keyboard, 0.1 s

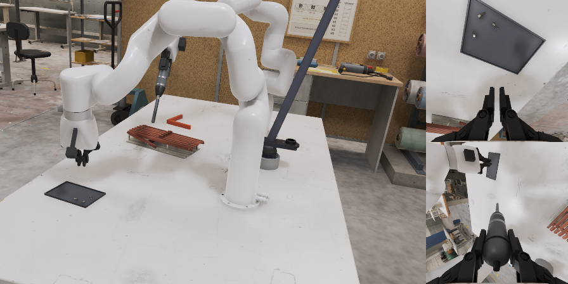R -144 239 1358, -7 76 -65, 8 65 76, 35. L -351 491 1089, -1 97 22, -100 0 -6, 8. Camera 593, 4 35 94, 99 -10 0

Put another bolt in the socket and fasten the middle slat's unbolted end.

R> x15 L> a1 f3 s8 q4
